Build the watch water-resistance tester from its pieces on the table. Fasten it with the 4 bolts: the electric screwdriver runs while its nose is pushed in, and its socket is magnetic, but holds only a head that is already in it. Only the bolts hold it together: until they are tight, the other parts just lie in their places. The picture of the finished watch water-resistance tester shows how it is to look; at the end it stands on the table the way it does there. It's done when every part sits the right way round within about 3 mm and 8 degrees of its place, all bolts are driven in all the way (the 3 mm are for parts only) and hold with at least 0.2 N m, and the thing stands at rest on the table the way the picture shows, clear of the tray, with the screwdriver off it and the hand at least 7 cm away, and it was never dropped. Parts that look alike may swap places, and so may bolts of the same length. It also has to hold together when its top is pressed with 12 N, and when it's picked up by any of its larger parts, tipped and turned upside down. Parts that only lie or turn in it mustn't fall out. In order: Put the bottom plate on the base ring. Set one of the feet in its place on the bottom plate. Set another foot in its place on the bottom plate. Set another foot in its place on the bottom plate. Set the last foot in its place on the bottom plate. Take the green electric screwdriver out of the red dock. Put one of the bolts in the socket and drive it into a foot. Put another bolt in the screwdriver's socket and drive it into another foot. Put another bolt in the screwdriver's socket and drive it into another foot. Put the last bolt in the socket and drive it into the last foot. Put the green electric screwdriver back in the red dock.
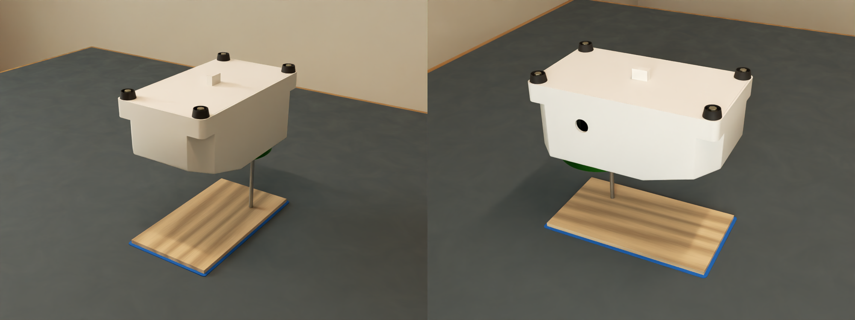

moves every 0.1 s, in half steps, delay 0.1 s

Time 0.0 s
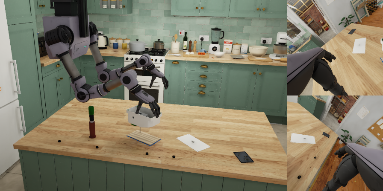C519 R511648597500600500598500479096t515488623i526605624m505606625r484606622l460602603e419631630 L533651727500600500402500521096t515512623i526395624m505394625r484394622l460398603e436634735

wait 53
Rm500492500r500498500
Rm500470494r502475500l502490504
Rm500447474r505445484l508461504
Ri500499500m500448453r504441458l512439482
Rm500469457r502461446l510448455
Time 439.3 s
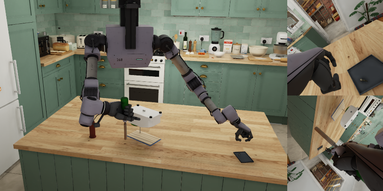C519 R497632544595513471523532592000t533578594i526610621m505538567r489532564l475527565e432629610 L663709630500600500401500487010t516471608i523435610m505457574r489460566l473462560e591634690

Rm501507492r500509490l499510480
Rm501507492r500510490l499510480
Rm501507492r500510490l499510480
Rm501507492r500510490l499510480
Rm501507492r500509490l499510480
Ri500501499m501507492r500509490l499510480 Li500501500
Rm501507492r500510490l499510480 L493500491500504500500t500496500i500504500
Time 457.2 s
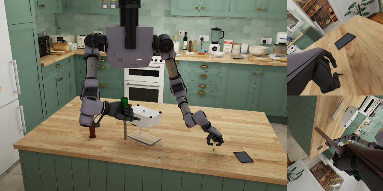C519 R497632544595513471523532592000t533578594i526610621m505538567r489532564l475528565e432629610 L619716630500600500400500492005t516468608i522438609m505457574r489460566l473462559e565646702

Ri500499500m501507492r500510490l499510480 L502496499500536500500
Rm501507492r500510490l499511480 L500496497500538500500
Rm501507492r500510490l499511480 L500496497500536500500
Rm501507492r500510490l499510480 L499498498500536500500
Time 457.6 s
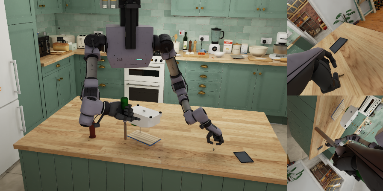C519 R497632544595513471523532592000t533578594i526609621m505538567r489532564l475528565e432629610 L619715630500600500402500519005t516468608i522438609m505457574r489460566l473462559e568643708

Rm501507492r500510490l499510480 L500498497498538501500
Rm501507492r500510490l499510480 L500498497498538501500
Rm501507492r500510490l499510480 L500498497500536500500
Ri500501500m501507492r500510490l499510480 L499498498500536500500
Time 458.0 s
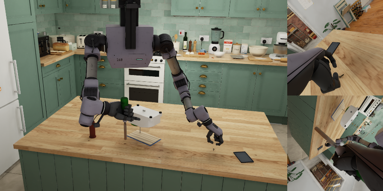C519 R497632544595513471523532592000t533578594i526609621m505538567r489532564l475528565e432629610 L619714630500600500411500545005t516468608i522438609m505457574r489460566l473462559e572640714

Rm501507492r500510490l499510480 L500496500500536500500
Rm501507492r500510490l499511480 L502496499498536501500
Rm501507492r500510490l499511480 L502496499498536501500
Rm501507492r500510490l499510480 L500498497500536500500
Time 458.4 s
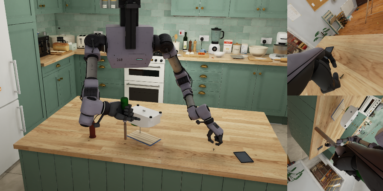C519 R497632544595513471523532592000t533578594i527611621m505538567r489532564l475528565e432629610 L619714629500600500425500566005t516468608i522438609m505457574r489460566l473462559e577635718

Rm501507492r500510490l499510480 L499498498500538500500
Rm501507492r500510490l499510480 L500498497500536500500
Rm501507492r500510490l499510480 L500496497500536500500
Rm501507492r500510490l499510480 L500496497501536502500
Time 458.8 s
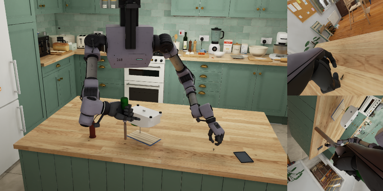C519 R497632544595513471523532592000t533578594i526611621m505538567r489532564l475528565e432629610 L619713629501600500446500584005t516468608i522438609m505457574r489460566l473462559e582631720

Ri500499500m501507492r500510490l499510480 L500496497501538502500
Rm501507492r500510490l499510480 L500496497498536501500
Rm501507492r500510490l499511480 L500496497498536501500
Rm501507492r500510490l499511480 L502498499500538500500
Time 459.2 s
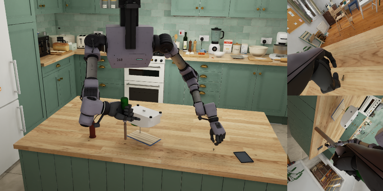C519 R497632544595513471523532592000t533578594i526610621m505538567r489532564l475528565e432629610 L619713628500600500473500596005t516468608i522438609m505457574r489460566l473462559e589626720

Rm501507492r500510490l499510480 L502498499500538500500
Rm501507492r500510490l499510480 L500496497501536502500
Rm501507492r500510490l499510480 L499496498501536502500
Rm501507492r500510490l499510480 L499496496500538500500
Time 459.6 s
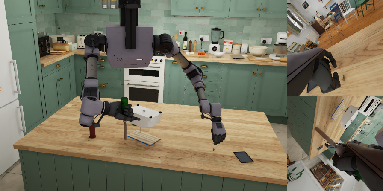C519 R497632544595513471523532592000t533578594i526610621m505538567r489532564l475528565e432629610 L619712628500600500497500600005t516468608i522438609m505457574r489460566l473462559e594622718

Rm501507492r500510490l499510480 L500496497500536500500
Rm501507492r500510490l499510480 L500496497501536502500
Ri500501499m501507492r500510490l499510480 L502498499501536502500
Rm501507492r500510490l499511480 L500496497500538500500
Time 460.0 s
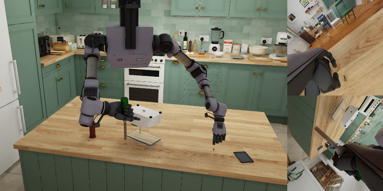C519 R497632544595513471523532592000t533578594i526610621m505538567r489532564l475527565e432629610 L619712628500600500523500597005t516468608i522438609m505457574r489460566l473462559e601618714

Rm501507492r500510490l499511480 L499496498500538500500
Ri500499501m501507492r500510490l499510480 L499496496501538502500
Ri500500501m501507492r500510490l499510480 L500498497501536502500
Rm501507492r500510490l499510480 L500498497500538500500
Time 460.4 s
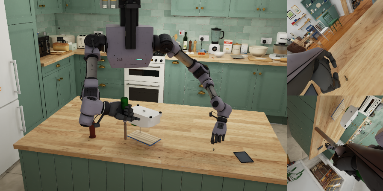C519 R497632544595513471523532592000t533578594i526610621m505538567r489532564l475528565e432629610 L619711627500600500549500587005t516468608i522438609m505457574r489460566l473462559e604617708

Rm501507492r500510490l499510480 L500498500500538500500
Rm501507492r500510490l499510480 L499496498501536502500
Rm501507492r500510490l499510480 L500496497501536502500
Ri500499500m501507492r500510490l499510480 L500498497500538500500
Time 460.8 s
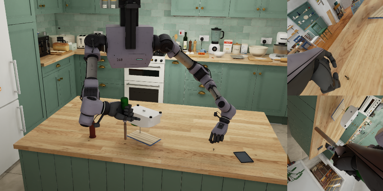C519 R497632544595513471523532592000t533578594i526611621m505538567r489532564l475528565e432629610 L619710627500600499570501571005t516468608i522438609m505457574r489460566l473462559e604619702

Rm501507492r500510490l499510480 L500498497500536500500
Rm501507492r500510490l499510480 L499498498502536499500
Rm501507492r500510490l499510480 L500498497502536499500
Rm501507492r500510490l499511480 L500496497503536500500
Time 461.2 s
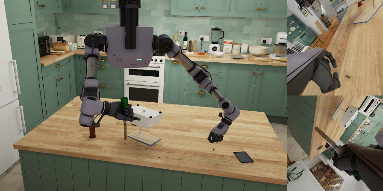C519 R497632544595513471523532592000t533578594i526610621m505538567r489532564l475527565e432629610 L619710627500600499587500550005t516468608i522438609m505457574r489460566l473462559e603622695

Rm501507492r500510490l499511480 L500496497501536502500
Rm501507492r500510490l499510480 L500498497500536500500
Ri500501500m501507492r500510490l499510480 L499504498500532500500
Rm501507491r500510490l499510480 L499510498502526499500
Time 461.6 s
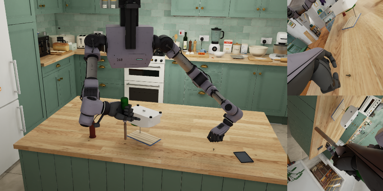C519 R497632544595513471523532592000t533578594i526610621m505538567r489532564l475528565e432629610 L619709626500600499597501525005t516468608i522438609m505457574r489460566l473462559e600626688

Rm501507491r500510490l499510480 L500524497502518499500
Rm501507492r500510490l499511480 L500536497
Rm501507492r500510490l499511480 L499540498
Rm501507492r500510490l499511480 L500536500
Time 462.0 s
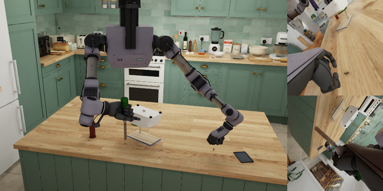C519 R497632544595513471523532592000t533578594i527611621m505537566r489532564l475528565e432629610 L619715626500600500599500515005t516468608i522438609m505457574r489460566l473462559e597629679

Ri500499500m501507492r500510490l499510480 L503522500
Rm501507492r500510490l499510480
Rm501507492r500510490l499510480
Rm501507492r500510490l499511480 L500500500500502500500
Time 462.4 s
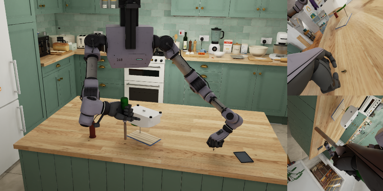C519 R497632544595513471523532592000t533578594i526610621m505537566r489532564l475527565e432629610 L619719626500600500599500515005t516468608i522438609m505457574r489460566l473462559e594631674

Rm501507492r500510490l499511480
Rm501507492r500510490l499511480
Rm501507492r500510490l499510480
Rm501507492r500510490l499510480
Rm501507492r500510490l499510480
Ri500501500m501507492r500510490l499511480
Rm501507492r500510490l499511480
Rm501507492r500510490l499511480
Rm501507492r500510490l499510480
Rm501507492r500510490l499510480
Rm501507492r500510490l499510480
Ri500499500m501507492r500510490l499511480
Rm501507492r500510490l499511480
Rm501507492r500510490l499511480
Rm501507492r500510490l499510480
Rm501507492r500510490l499510480
Rm501507492r500510490l499510480
Rm501507492r500510490l499511480
Rm501507492r500510490l499511480
Rm501507492r500510490l499511480
Rm501507492r500510490l499510480
Rm501507492r500510490l499510480
Rm501507492r500510490l499511480
Ri500501500m501507492r500510490l499511480
Rm501507492r500510490l499511480
Rm501507493r500510490l499510480
Rm501507493r500510490l499510480
Rm501507492r500510490l499510480
Ri500499500m501507492r500510490l499510480
Rm501507492r500510490l499510480
Rm501507492r500510490l499511480
Rm501507492r500510490l499511480
Rm501507492r500510490l499510480
Rm501507492r500510490l499510480
Rm501507492r500510490l499510480
Rm501507492r500510490l499510480
Rm501507492r500510490l499510480
Rm501507492r500510490l499510480
Rm501507492r500510490l499510480 L500502500
Rm501507492r500510490l499511480 L500506503
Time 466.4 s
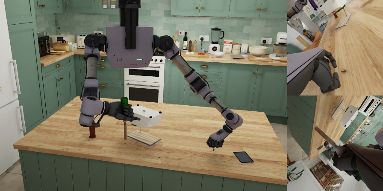C519 R497632544595513471523532592000t533578594i526610621m505538567r489532564l475528565e432629610 L619719626500600500599500514005t516468608i522438609m505457574r489460566l473462559e594631674

Rm501507492r500510490l499511480 L499508506
Rm501507492r500510490l499510480 L498510507
Rm501507492r500510490l499510480 L499510508
Rm501507492r500510490l499510480 L498510507500502500500
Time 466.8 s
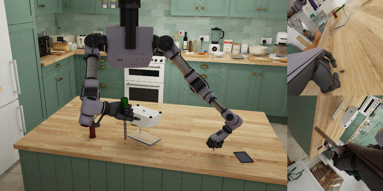C519 R497632544595513471523532592000t533578594i526610621m505538567r489532564l475528565e432629610 L619721627500600500599500514005t516468608i522438609m505457574r489460566l473462559e594631674

Rm501507492r500510490l499510480 L498508507
Ri500501500m501507492r500510490l499510480 L498508507
Rm501507492r500510490l499510480 L501510507
Rm501507492r500510490l499510480 L499510506
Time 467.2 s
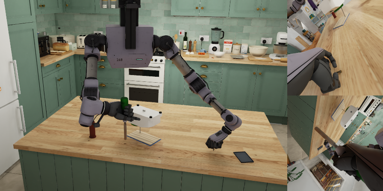C519 R497632544595513471523532592000t533578594i527611621m505538567r489532564l475528565e432629610 L618723629500600500599500513005t516468608i522438609m505457574r489460566l473462559e593632674

Rm501507492r500510490l499510480 L498508501
Ri500499500m501507492r500510490l499510480 L498508501
Rm501507492r500510490l499511480 L500510500
Rm501507492r500510490l499511480 L502510499500502500500
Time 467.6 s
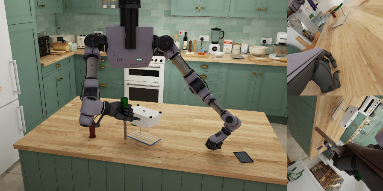C519 R497632544595513471523532592000t533578594i526610621m505538567r489532564l475528565e432629610 L618725629500600500599500514005t516468608i522438609m505457574r489460566l473462559e592632672

Rm501507492r500510490l499510480 L502508499
Rm501507492r500510490l499510480 L502506499
Rm501507492r500510490l499510480 L500506500
Rm501507492r500510490l499510480 L500500500t500501501
